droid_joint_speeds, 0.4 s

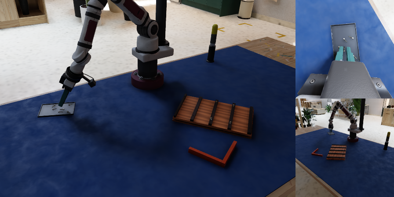R joints 74 42 112 -78 26 109, 36 -454 42, -27 -39 -88, -82 57 0, 10. Camera 1036 -634 653, -72 44 -53, 52 85 1

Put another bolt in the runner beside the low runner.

[0.00, 0.02, 0.01, -0.08, -0.02, 0.08, 0.87]
